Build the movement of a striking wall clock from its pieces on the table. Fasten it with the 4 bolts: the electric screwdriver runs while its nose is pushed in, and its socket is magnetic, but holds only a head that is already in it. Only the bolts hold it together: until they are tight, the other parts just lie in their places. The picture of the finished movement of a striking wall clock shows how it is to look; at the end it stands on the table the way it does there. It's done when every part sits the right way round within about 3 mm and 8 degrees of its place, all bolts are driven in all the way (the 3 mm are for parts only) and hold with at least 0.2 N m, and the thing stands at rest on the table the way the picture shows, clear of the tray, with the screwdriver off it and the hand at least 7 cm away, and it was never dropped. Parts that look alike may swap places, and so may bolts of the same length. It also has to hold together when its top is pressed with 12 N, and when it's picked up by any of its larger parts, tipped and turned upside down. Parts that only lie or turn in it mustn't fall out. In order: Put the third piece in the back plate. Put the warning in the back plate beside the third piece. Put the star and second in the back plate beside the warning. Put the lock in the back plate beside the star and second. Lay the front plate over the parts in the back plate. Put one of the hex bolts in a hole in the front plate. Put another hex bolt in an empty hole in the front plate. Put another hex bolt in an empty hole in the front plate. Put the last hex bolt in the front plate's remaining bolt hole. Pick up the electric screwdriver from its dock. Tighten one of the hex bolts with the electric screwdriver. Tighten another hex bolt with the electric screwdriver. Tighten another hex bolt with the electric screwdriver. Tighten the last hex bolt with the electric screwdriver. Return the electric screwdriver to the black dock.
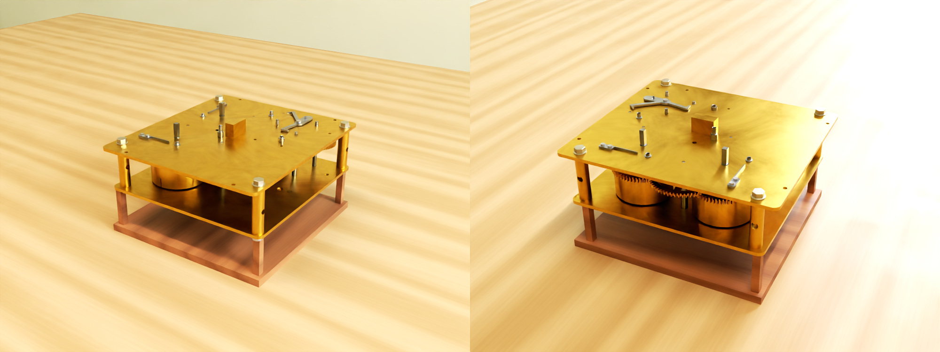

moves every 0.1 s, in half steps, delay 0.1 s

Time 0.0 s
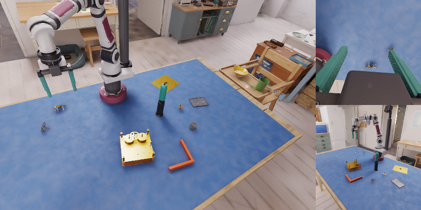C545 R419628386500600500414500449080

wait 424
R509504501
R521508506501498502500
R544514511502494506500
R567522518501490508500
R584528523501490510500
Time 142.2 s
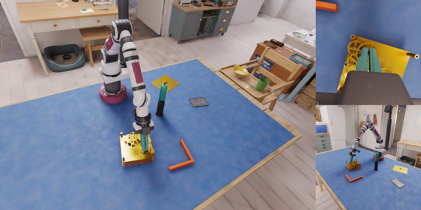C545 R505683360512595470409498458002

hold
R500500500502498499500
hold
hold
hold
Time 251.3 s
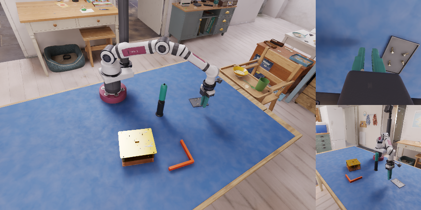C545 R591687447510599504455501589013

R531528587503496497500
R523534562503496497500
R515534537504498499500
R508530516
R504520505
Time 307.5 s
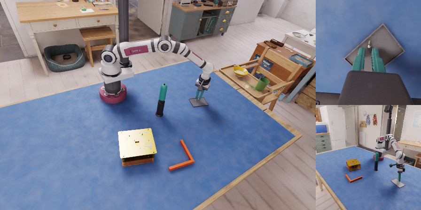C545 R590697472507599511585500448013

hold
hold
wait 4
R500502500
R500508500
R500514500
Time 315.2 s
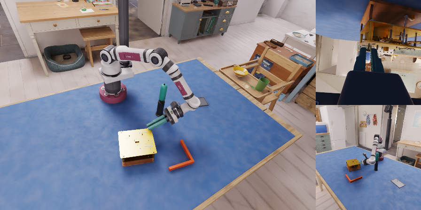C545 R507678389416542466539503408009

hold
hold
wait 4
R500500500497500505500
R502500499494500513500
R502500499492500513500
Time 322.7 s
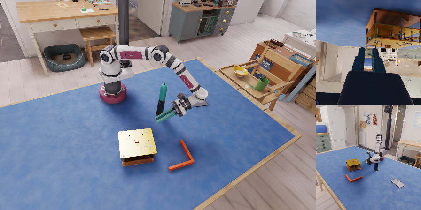C545 R520674400420553471533497406013

R584512586508518442500
R584514586508518442500
R585518583508520442500
R587522583508520442500
R588526585508518442500
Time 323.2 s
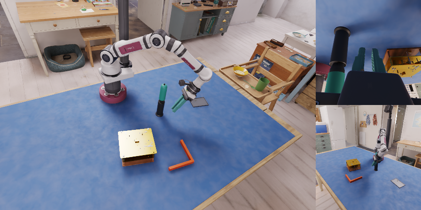C545 R545678425459590485510489401013

R587530583508518442500
R586532579508518442500
R583532578507516445500
R580534574507516447500
R575536567509514451500
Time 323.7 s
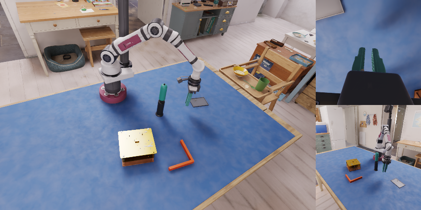C545 R566685444501600492492492401013

R560538552506510462500
R542542532504508473500
R527536516
R512528504
R504516501501500497500
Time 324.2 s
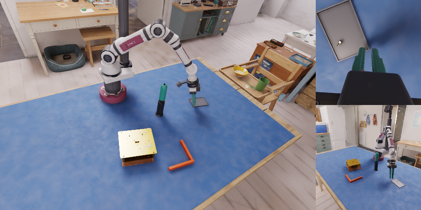C545 R581695456529595493481499402013

hold
hold
hold
hold
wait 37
R501500502501502502500
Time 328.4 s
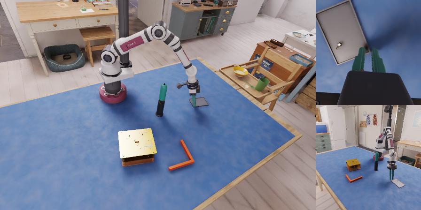C545 R581697456530595494481500402013

R502498506502508506500
R506494513506516511500
R509492520510526518500
R509490527512534523500
R512488530513536525500
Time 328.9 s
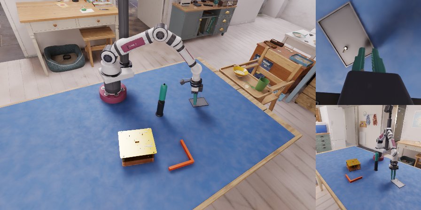C545 R583696459519598496466502406013

R512488530513538525500
R510488530513536525500
R508490531514534523500
R509494527513530519500
R505504521509522514500
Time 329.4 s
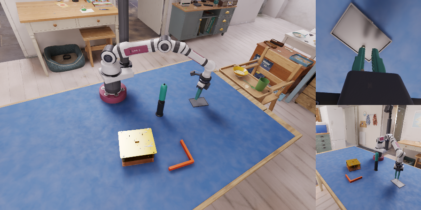C545 R586693467495600505436501423013

R501520515505512509500
R501526508503506503500
R501522504
R501514502500500500500
R500506500
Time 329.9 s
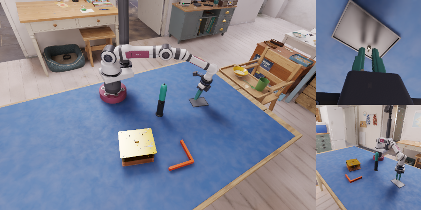C545 R586697470490599510429500429013

hold
hold
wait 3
R498502501
R498504501499502498500
R500508500
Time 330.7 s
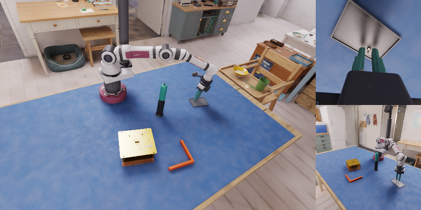C545 R586698470490599509429500429013

R498512501499502496500
R498512501497504497500
R499510503
hold
R500502500499500498500
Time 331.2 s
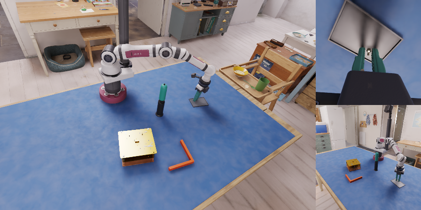C545 R586701471492599508428500431013

R500502500499500498488
R500500500
hold
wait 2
R500496500
R500490500
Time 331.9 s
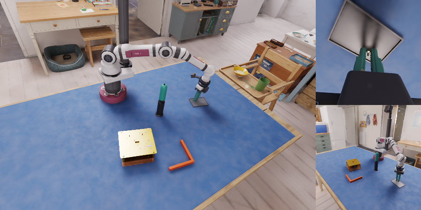C545 R586701471493599508428500431009

R500480500
R499474498
R499478498
R500484500
R500492500
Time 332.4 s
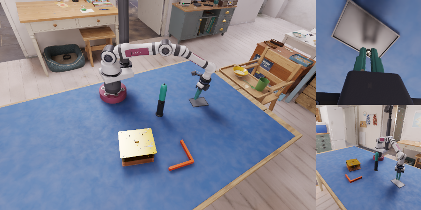C545 R586696471494599508428501431009

hold
hold
hold
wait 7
R497498499500502500500
R494498494500508500500
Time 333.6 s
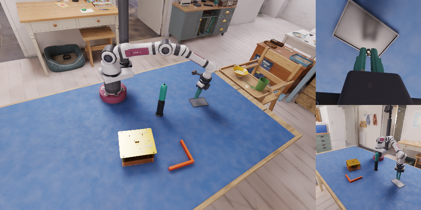C545 R586695471493599508427500431009

R483496487502518499500
R467490477501532497500
R449486473501542497500
R434484474503550497500
R426486474503552497500
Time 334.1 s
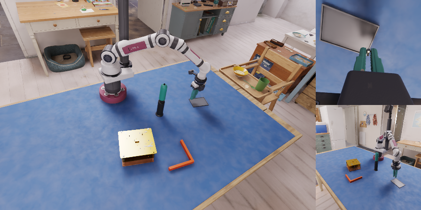C545 R577693465499599510411504454009

R422492476501550497500
R430502481500542500500
R452520489501528502500
R473534494501516502500
R487540498
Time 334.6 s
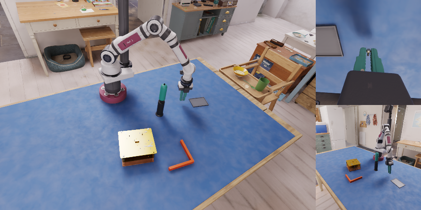C545 R560694461506599511401507490009

R498536501
R500524500
R500512500
hold
hold
